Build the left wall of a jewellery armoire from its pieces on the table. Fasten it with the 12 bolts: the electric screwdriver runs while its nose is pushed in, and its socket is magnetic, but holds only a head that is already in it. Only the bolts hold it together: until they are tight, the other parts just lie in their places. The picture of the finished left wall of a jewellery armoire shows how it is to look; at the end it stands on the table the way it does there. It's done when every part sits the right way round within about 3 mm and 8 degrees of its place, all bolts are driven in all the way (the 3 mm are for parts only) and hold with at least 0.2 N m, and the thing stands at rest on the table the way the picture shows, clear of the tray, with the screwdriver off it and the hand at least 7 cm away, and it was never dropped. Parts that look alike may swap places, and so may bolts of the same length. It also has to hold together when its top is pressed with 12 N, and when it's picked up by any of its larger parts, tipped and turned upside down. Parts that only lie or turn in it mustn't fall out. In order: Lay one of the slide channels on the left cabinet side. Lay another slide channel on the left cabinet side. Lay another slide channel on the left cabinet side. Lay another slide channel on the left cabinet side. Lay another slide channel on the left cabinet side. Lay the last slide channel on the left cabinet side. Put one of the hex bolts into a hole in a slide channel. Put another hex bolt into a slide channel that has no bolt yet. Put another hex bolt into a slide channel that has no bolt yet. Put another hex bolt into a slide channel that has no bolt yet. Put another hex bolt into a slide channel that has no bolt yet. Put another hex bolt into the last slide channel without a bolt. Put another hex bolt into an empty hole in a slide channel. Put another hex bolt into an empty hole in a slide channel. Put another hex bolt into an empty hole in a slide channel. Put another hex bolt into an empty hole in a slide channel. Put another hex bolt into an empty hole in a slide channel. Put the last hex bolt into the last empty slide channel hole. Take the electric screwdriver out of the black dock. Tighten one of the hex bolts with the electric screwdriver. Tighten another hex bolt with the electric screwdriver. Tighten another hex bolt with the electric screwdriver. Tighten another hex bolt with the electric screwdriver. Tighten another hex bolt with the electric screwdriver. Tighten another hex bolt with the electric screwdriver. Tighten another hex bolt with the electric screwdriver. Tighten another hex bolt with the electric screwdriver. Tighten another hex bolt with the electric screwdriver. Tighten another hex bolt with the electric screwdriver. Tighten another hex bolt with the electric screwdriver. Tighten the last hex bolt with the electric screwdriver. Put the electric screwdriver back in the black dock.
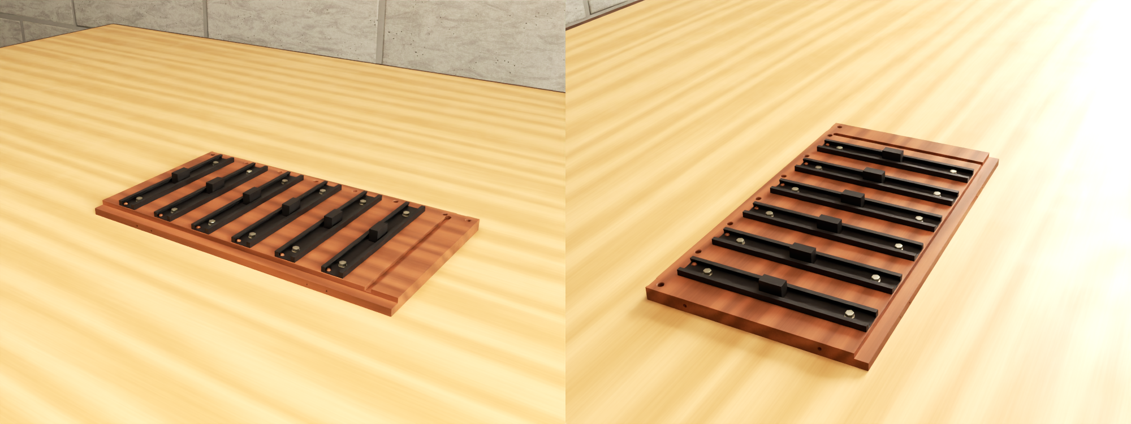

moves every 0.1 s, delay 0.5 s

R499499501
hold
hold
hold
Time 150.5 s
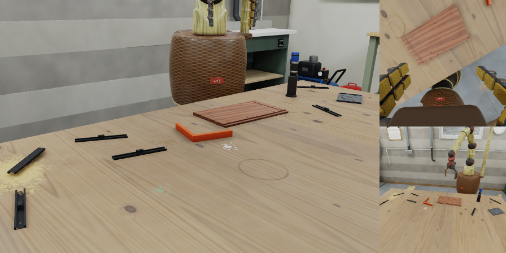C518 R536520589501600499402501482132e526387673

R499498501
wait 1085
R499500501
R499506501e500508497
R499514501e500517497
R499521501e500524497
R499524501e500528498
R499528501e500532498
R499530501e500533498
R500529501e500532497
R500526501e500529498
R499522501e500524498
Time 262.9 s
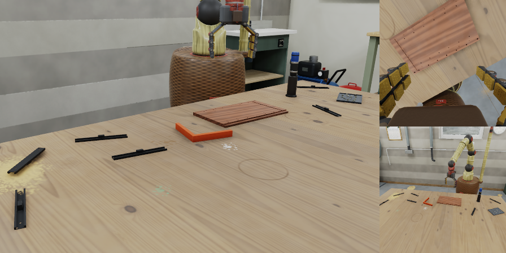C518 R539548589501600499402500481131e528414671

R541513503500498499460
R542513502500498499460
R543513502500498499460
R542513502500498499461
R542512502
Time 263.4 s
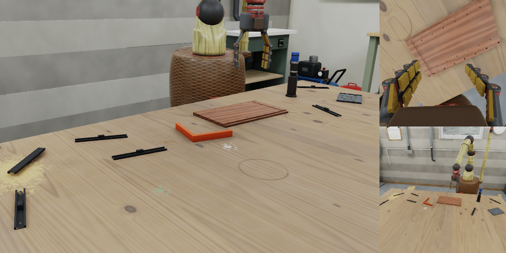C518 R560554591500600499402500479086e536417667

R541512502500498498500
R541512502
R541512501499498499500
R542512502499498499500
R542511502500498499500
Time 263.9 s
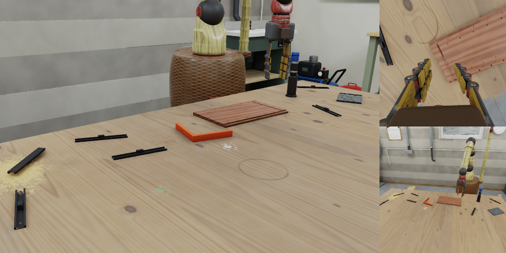C518 R583562592500600499403500475040e548423661

R541511502500498499500
R539511502
R538512502500498498500
R534512501
R525512502499499499500
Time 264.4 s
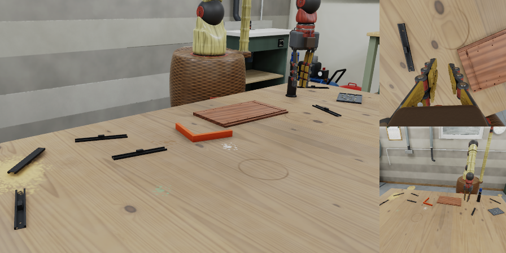C518 R606569593500600499404500472024e561430656

R515510502499499499500
R506506501
R501502500
R499500500
hold
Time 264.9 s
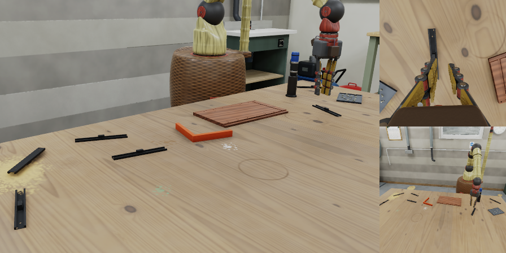C518 R626577594501600499405501469024e573439653

hold
hold
hold
hold
hold
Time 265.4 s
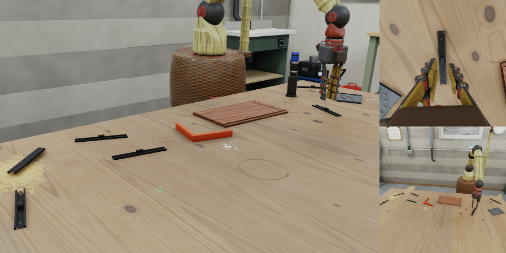C518 R629580594502600499405501468024e575440652

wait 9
R499499501500500500492
R499501501
R499504500
R500508500
R500511500
R499512500500501500500
R498511500
R498510501
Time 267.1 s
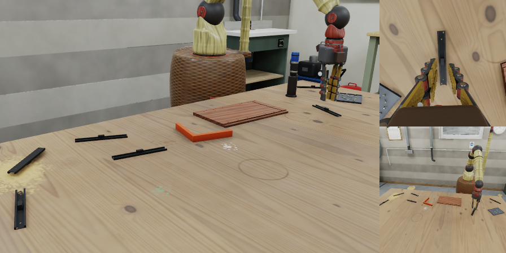C518 R629581594502600499405501468024e575441651

R499507501
R500503501
R500501501
hold
hold
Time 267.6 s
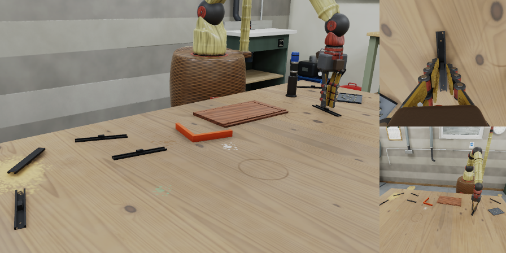C518 R629588593501600499405501469016e577445649

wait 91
R499498500500500500491
hold
hold
hold
hold
hold
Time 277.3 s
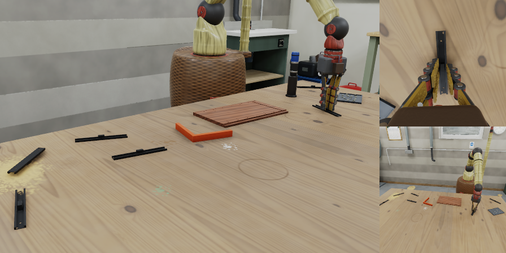C518 R629590594501600499405501469016e578446649

hold
hold
R499498501500500500497
hold
hold
